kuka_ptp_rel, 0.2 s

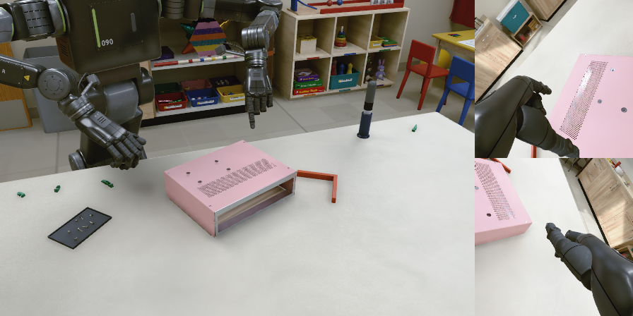R joints 104 61 -120 117 69 -38 31, 441 -209 252, 0 0 -100, 82 57 0, 0, tips 65 95 79, 23 80 105, 5 84 111, -13 78 106, -32 69 91. L joints 70 64 -77 117 68 -54 20, 442 211 253, -1 0 -100, -82 58 1, 68, tips 22 8 125, 16 -105 124, 6 -45 76, -10 -41 69, -23 -40 63. Torso joints 387. Base. Camera 1296 -519 792, -67 53 -52, 62 78 0

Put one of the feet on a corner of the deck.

L: GRIP(71.6)
L: SET_thumb({thumb_x -5.4, thumb_y 1.6, thumb_z -0.9})
L: SET_index({index_x -0.5, index_y -0.9, index_z -0.6})
L: SET_middle({middle_x 0.6, middle_y 0.4, middle_z -1.6})
L: SET_ring({ring_x 0.0, ring_y -0.1, ring_z -1.3})
L: SET_little({little_x 0.4, little_y 0.3, little_z -1.0})
